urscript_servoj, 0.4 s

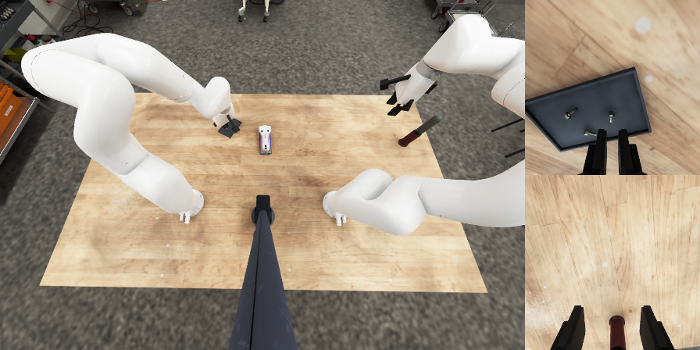R joints 42 -33 -59 129 -29 72 -84, 408 -512 239, 0 1 -100, 99 -16 0, 50. L joints 29 7 -9 144 -23 25 -96, 458 201 50, 15 14 -98, -67 74 0, 10. Camera -104 1 782, 36 0 -93, 1 -100 0
servoj([0.7327, -0.5726, -1.0347, 2.2484, -0.5046, 1.2567, -1.4585]) # right
rq_move(112) # right
servoj([0.5077, 0.1306, -0.1496, 2.5048, -0.4076, 0.4442, -1.6824]) # left
rq_move(225) # left

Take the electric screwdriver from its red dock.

servoj([0.7594, -0.4963, -1.2371, 2.0691, -0.4862, 1.2847, -1.5288]) # right
